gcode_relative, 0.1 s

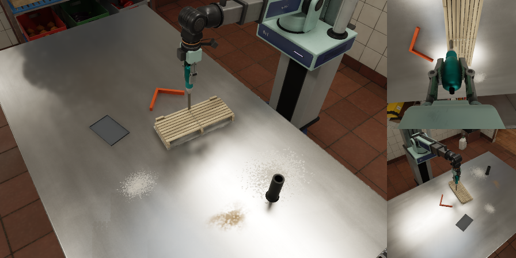R 672 48 222, 6 0 -100, 12 99 0, 34. Base. Camera 1202 821 987, -38 -54 -75, -82 58 0

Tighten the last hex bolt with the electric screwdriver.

G91 G1 X0.1 Y-0.2 Z-1.4 A0.0 B0.0 C0.0 S24.1
